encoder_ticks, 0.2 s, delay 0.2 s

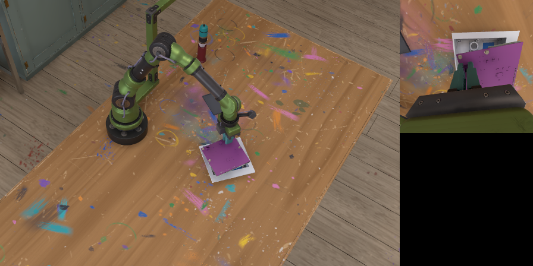R joints -32 23 -18 105 -2 60 110, 394 133 108, 2 7 -100, 87 -49 -1, 10. Camera 841 -889 1657, -29 51 -81, 83 56 6
1687,2314,1840,3244,2024,2727,3301,10

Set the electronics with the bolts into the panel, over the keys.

1639,2368,1832,3237,2065,2667,3446,0
